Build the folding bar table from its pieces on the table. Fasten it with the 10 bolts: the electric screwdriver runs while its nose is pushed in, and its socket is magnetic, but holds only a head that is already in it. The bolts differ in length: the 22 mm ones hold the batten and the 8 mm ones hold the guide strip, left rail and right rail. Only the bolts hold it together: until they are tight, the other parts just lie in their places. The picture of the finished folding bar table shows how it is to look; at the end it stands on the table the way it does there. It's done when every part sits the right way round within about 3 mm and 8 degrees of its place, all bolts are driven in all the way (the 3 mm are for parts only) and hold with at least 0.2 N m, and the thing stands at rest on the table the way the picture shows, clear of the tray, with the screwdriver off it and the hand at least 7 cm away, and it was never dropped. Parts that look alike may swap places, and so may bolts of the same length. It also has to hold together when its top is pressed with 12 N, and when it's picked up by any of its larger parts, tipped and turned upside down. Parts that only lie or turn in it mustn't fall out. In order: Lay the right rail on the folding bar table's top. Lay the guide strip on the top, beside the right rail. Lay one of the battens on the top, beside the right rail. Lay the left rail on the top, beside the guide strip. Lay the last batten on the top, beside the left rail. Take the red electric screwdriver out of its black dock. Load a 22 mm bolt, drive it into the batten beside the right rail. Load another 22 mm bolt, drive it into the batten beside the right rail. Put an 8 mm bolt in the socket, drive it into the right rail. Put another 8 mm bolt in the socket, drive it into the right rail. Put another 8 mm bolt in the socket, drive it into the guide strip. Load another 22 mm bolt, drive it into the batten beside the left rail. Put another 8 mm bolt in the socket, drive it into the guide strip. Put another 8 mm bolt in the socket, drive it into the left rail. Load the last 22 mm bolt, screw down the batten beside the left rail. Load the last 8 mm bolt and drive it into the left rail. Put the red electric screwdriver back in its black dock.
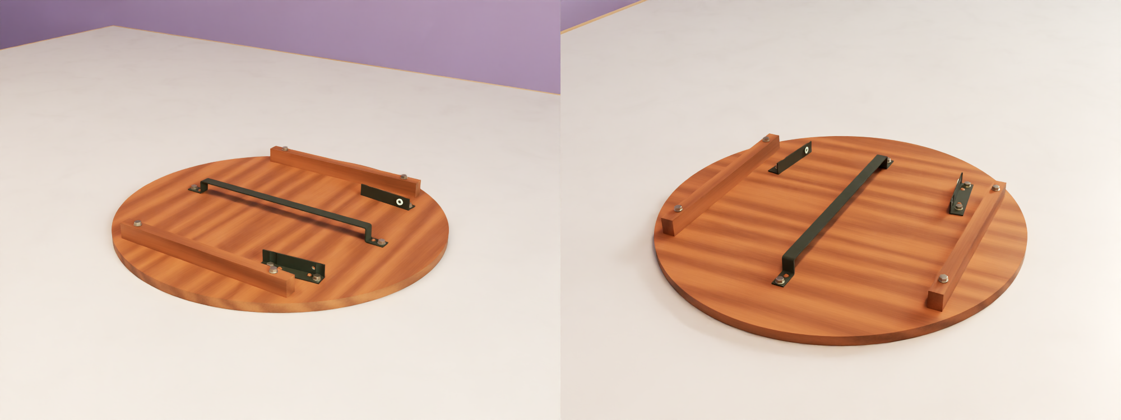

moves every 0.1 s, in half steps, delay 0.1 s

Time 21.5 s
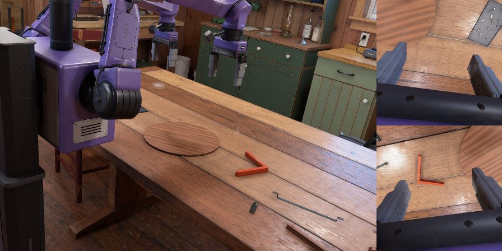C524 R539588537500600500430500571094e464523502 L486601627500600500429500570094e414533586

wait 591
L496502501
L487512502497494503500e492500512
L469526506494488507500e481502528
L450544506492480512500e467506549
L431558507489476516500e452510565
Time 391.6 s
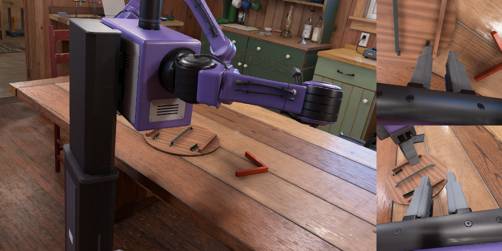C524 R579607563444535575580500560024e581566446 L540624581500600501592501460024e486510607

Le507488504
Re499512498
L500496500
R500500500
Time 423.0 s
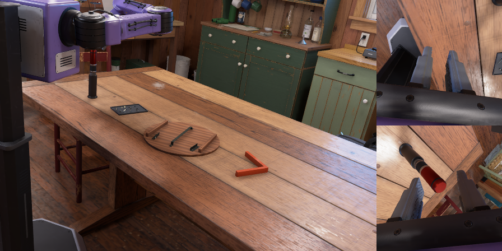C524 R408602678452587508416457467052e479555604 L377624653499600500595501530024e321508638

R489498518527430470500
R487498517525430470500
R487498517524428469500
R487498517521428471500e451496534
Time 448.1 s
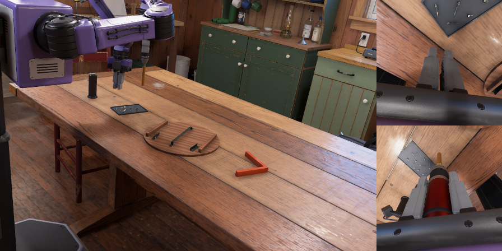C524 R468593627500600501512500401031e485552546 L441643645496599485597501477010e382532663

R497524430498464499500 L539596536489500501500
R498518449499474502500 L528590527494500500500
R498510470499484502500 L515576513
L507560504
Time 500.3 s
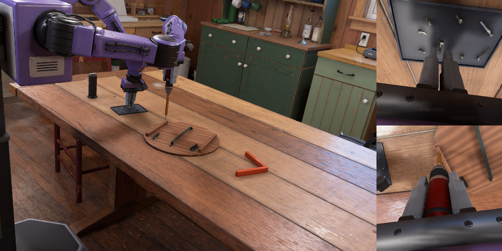C524 R495618621501600500574500433031e489570538 L450663663490598518413500450010e405544641

R500508500
R500506500
R500504500
R498502499
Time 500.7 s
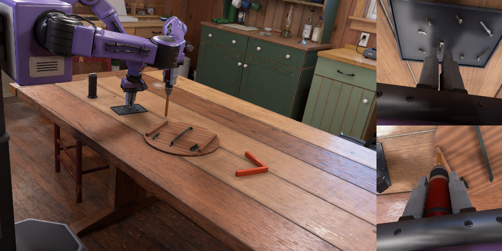C524 R495620621500600500574500433031e489571538 L450663663490598518413500450010e405544641

hold
hold
hold
R500498500
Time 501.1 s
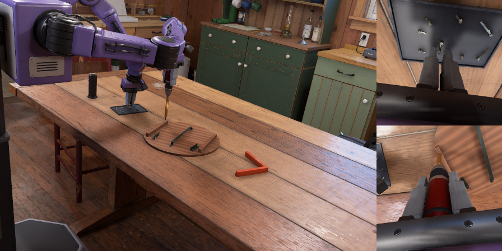C524 R495620621501600500574500433031e489571538 L450663663490598518413500450010e405544641

hold
hold
hold
hold
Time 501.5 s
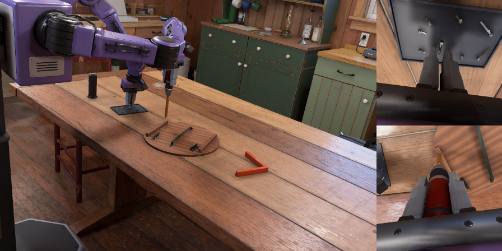C524 R495620621501600500574500433031e489571538 L450663663490598518413500450010e405544641

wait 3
R498500499
R499504498
R499508498e499514498
R501512498
R501512498
R500512500
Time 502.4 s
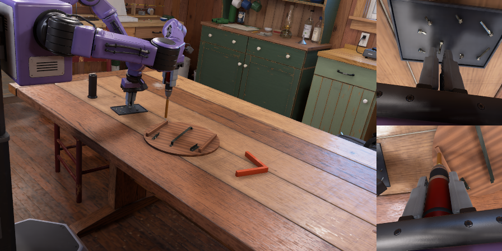C524 R495622621501600500574500433031e488573537 L450663663490598518413500450010e405544641

R498510499
R498510499
hold
R500508500
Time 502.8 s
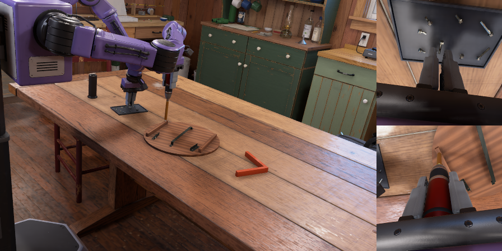C524 R495623621501600500574500433031e488574537 L450663663490598518413500450010e405544641

R500508500
R500508500
hold
hold
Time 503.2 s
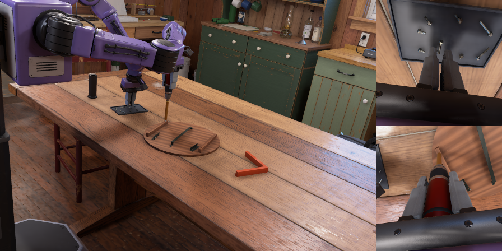C524 R495624621501600500574500433031e488574538 L450663663490598518413500450010e405544641

R501508498
hold
hold
hold
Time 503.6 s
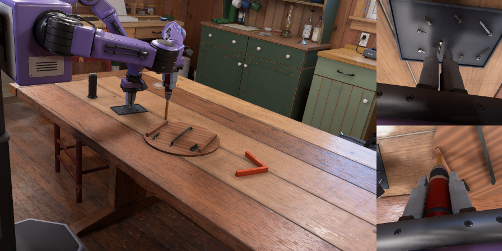C524 R495624621501600500574500433031e488574537 L450663663490598518413500450010e405544641

hold
R500508500
hold
hold
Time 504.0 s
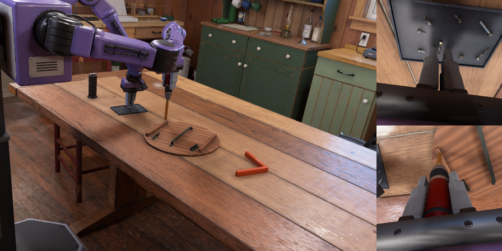C524 R495624621501600500574500433031e488574537 L450663663490598518413500450010e405544641

hold
hold
hold
R501508498
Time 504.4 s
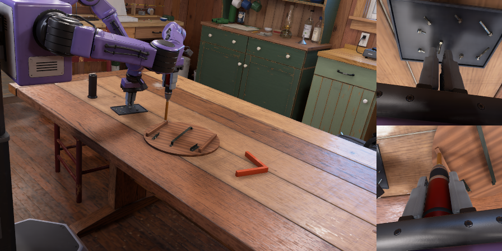C524 R495624621501600500574500433031e488574537 L450663663490598518413500450010e405544641

hold
hold
hold
R500508500
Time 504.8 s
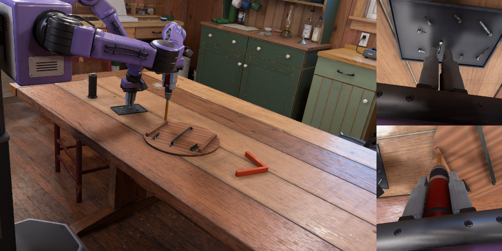C524 R495624621501600500574500433031e488574537 L450663663490598518413500450010e405544641

hold
hold
hold
R500508500
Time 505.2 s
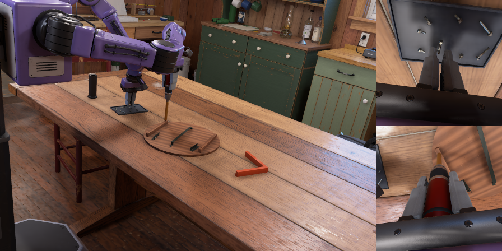C524 R495624621501600500574500433031e488574537 L450663663490598518413500450010e405544641

hold
hold
R500508500
hold
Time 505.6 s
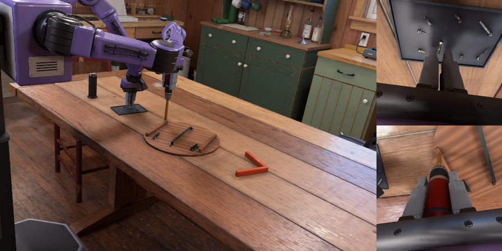C524 R495625621501600500574500433031e488574537 L450663663490598518413500450010e405544641

hold
R500508500
hold
R500508500
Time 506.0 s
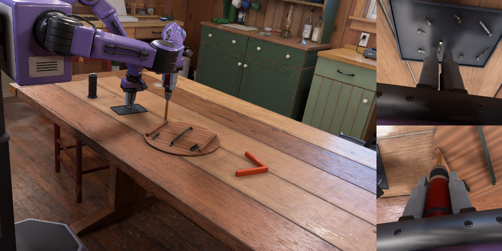C524 R495625621501600500574500433031e488574538 L450663663490598518413500450010e405544641

hold
hold
R500508500
hold
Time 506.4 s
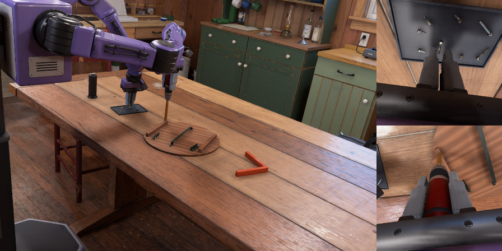C524 R495625621501600500574499433031e488574538 L450663663490598518413500450010e405544641

hold
R501508498
hold
R500510500
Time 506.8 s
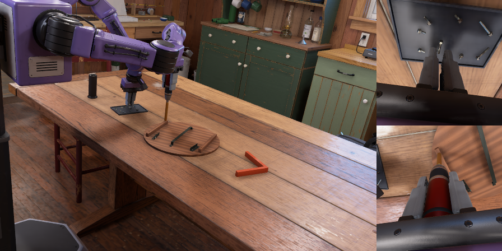C524 R495625621501600500574500433031e488574537 L450663663490598518413500450010e405544641

hold
hold
hold
hold
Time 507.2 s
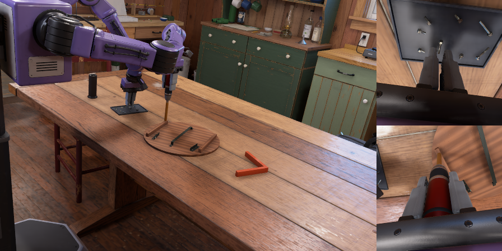C524 R495625621501600500574499433031e488574538 L450663663490598518413500450010e405544641

R501508498
hold
hold
R500508500
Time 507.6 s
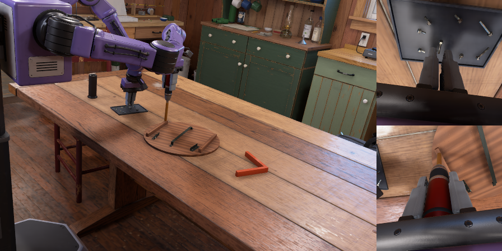C524 R495625621501600500574500433031e488575537 L450663663490598518413500450010e405544641

hold
hold
hold
hold
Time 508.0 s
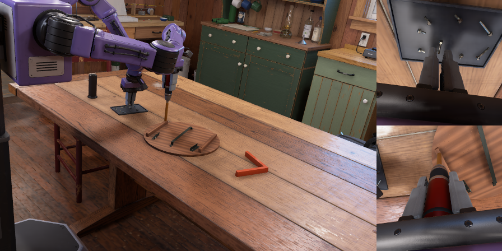C524 R495625621501600500574500433031e488575538 L450663663490598518413500450010e405544641

hold
hold
hold
hold
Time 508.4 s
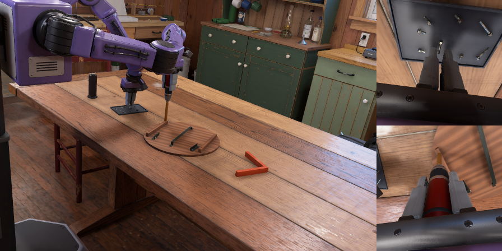C524 R495625621501600500574500433031e488575537 L450663663490598518413500450010e405544641

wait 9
R500504500
R501500498
R493498494502500494500
R479500488507500483500
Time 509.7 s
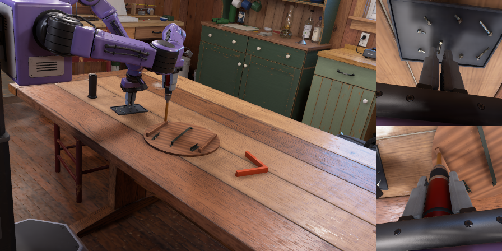C524 R495625621501600500574500433031e488574537 L450663663490598518413500450010e405544641

R463502483510500472500
R452506480513502464500e507508462
R450508479513502462500
R450510479513500462500
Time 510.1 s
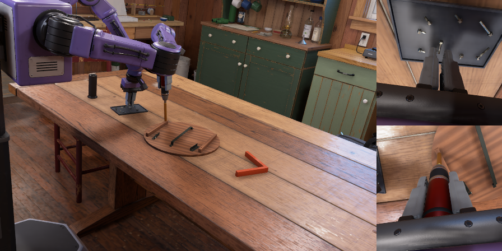C524 R489625619519598508573491432031e490575530 L450663663490598518413500450010e405544641

R457508483511500470500
R467504486506500481500
R478496491502500492500
R485488494
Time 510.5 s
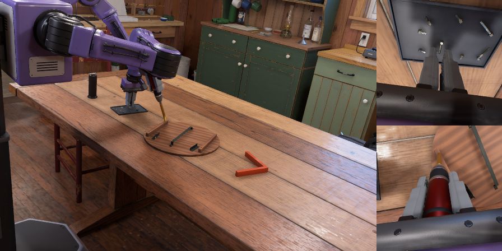C524 R482627616535593514571484432031e490575529 L450663663490598518413500450010e405544641

R492480498
R498474499499500504500
R507472504495500511500
R520472510493500517500e500492506
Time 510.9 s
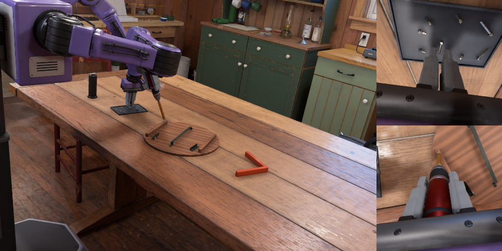C524 R481624615534593514571484432031e490573529 L450663663490598518413500450010e405544641

R535472516491500524500
R546470520489500532500
R552468521488500534500
R553466519488500534500
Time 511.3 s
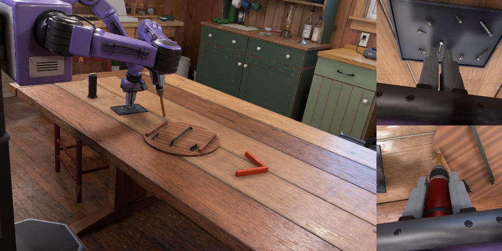C524 R487619618519598507573491432031e490571532 L450663663490598518413500450010e405544641

R545470517490500528500
R533474514491500522500
R521482508494500513500
hold
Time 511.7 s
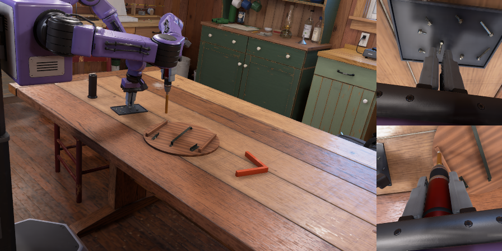C524 R495615621502600501574499433031e489568537 L450663663490598518413500450010e405544641

R504494501499500502500
R500498500
hold
hold
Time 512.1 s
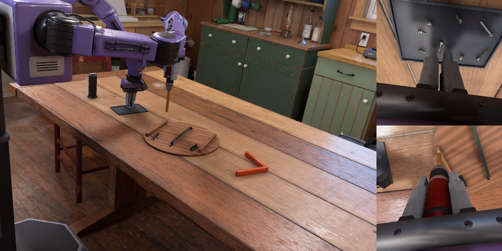C524 R496614621501600500574500433031e489568538 L450663663490598518413500450010e405544641

hold
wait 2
Re500484500
Re502458499
Re501434498
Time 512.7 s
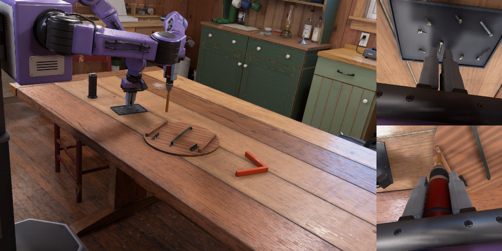C524 R495614622501600500574500433031e489565538 L450663663490598518413500450010e406543642

Re498424499 Le498504501
Re493420502
Re488422505
Re483420510
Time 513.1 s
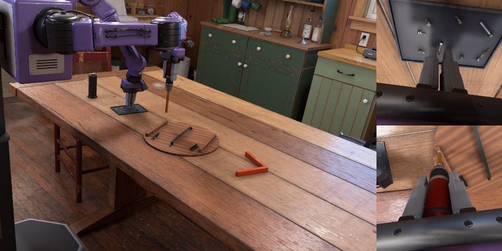C524 R495615622501600500574500433031e488553538 L450664663490598518413500450010e405544642

Re479420515
Re474422517
R498496499500500500500e469426522
R501496498e472440519
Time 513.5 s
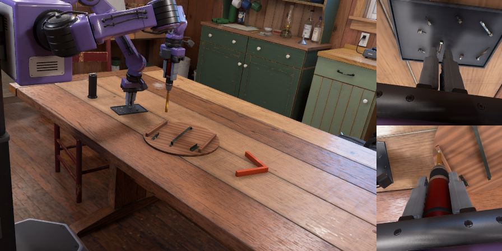C524 R495615622500600500574500433031e484539540 L450663663490598518413500450010e405544642

hold
hold
hold
R500498500
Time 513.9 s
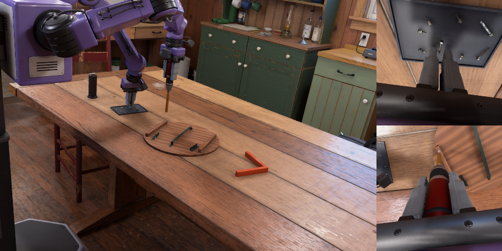C524 R495614621500600500574500433031e482535542 L450663663490598518413500450010e405544642

hold
hold
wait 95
L500500500500498500500
L500506500500496500500
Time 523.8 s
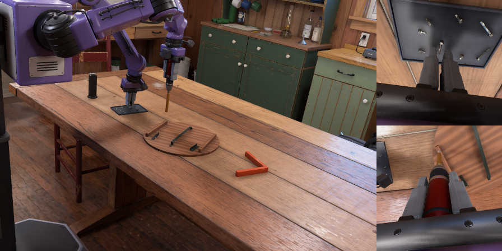C524 R495614621500600500574500433031e482535542 L450663663490598518413500450010e405544642

L500512500500494500500
L500516500
L500514500
hold
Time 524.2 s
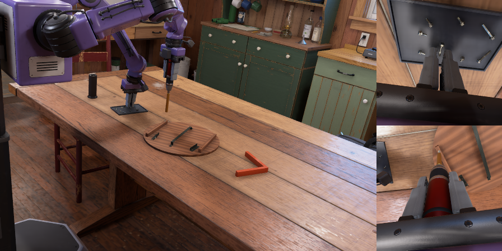C524 R495614621500600500574500433031e482535542 L450665663489598518415500448010e406546642

hold
hold
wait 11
L500500500500500500497
hold
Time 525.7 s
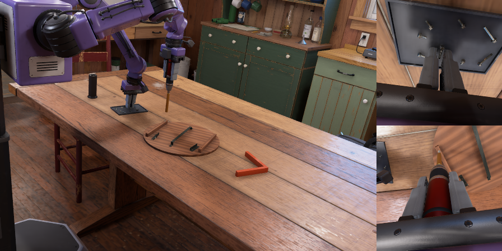C524 R495614621500600500574500433031e482535542 L451666663489598518415500448010e406546642

hold
L498500499500500500497
hold
hold
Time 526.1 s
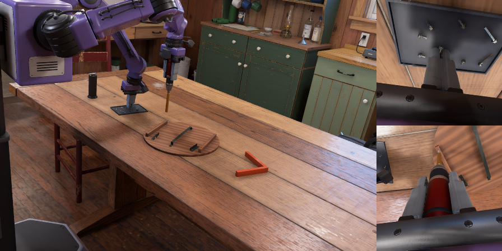C524 R495614621500600500574500433031e482535542 L451666663489598517415500448002e406546642

hold
hold
L500500500500500500509
hold
hold
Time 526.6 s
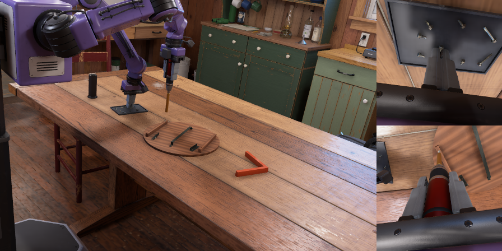C524 R495614621500600500574500433031e482535542 L451666663489598517415500448002e406546642

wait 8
L498498499502500501505
hold
hold
L500500500
hold
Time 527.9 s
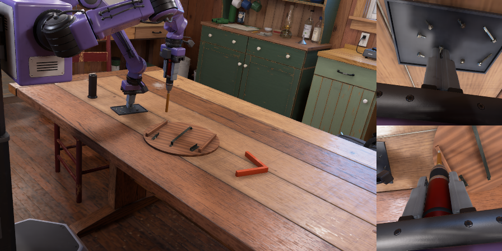C524 R495614621500600500574500433031e482535542 L450666663489598518415500448002e406546641

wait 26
R492494500 L501492498498500499500
R474482497 L501472498
R448468493500502500500 L502454494492502498500
R418454487 L508454481478504496500
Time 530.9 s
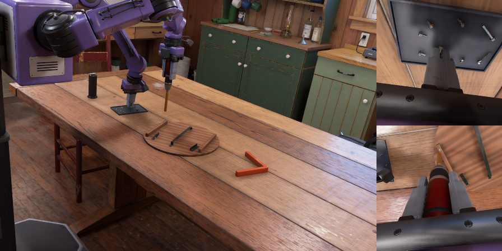C524 R492612621500600500574500433031e481533541 L451663663490598517415500448002e405543642

R398448485 L512464466462508493500
R390456485500502500500 L519476458452510492500
R397468489 L521482456447512489500
R417480491498502501500 L522486454446512486500
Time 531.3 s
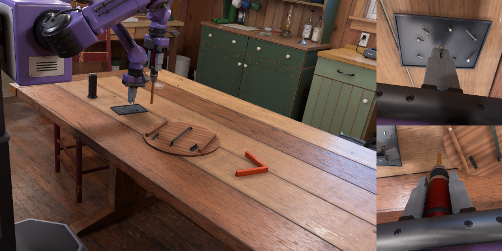C524 R474605619501600501573500432031e477524538 L453657656494600493412492454002e399543653

R442486493 L520486452446512486500
R468492497 L520486452446512484500e458558567
L522486454446512484500
L521486456447512482500
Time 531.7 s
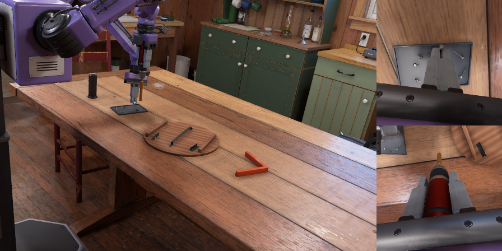C524 R467604618500600500573500432031e475521539 L457655648501593463408486464002e392551664

L519488456447510482500
L519488456447510482500
L517490455449510481500
L517490457450508479500
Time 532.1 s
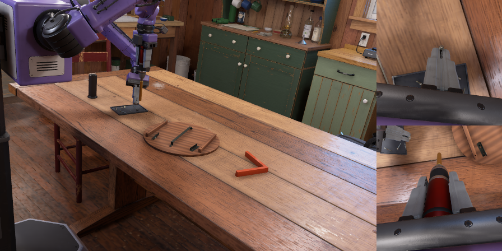C524 R467604618500600500573500432031e475521539 L461653640506577436404486474002e388564668

L517490457448508479500
L519492458448506479500
L518492459448506479500
L518492459450504479500
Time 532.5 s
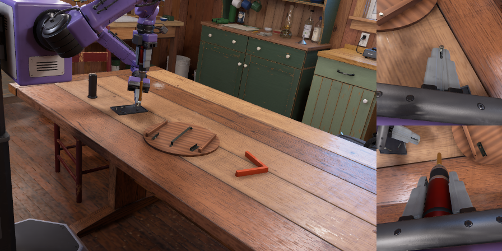C524 R467604618500600500573500432031e475521539 L464652633511553416402492482002e388578667

L517490457454504480500
L514486452465502484500
L511480447476502489500
L508478450
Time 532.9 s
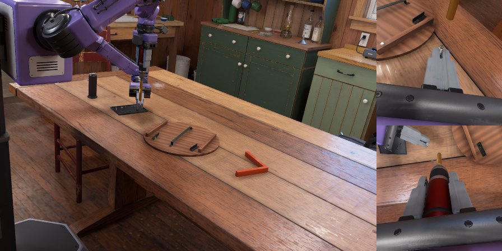C524 R467604618500600500573500432031e475521539 L466649626514532406401498485002e390587661

L506480458
hold
L501494490
hold
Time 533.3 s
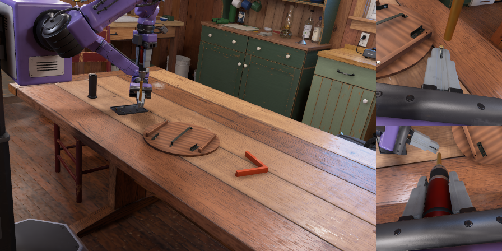C524 R467604618500600500573500432031e475521539 L467647620514530405401499485002e390586662

hold
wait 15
R498498499500502500500
R498498499500506500500
hold
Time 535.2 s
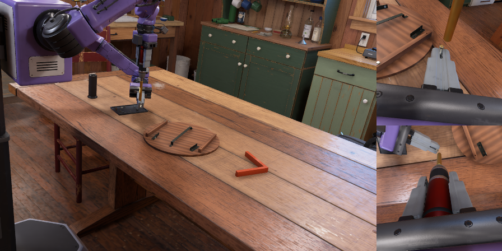C524 R467604618500600500572500431031e475521539 L467647620514530405401499485002e389586662

R500498500500504500500
hold
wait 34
L499500498
L498498493
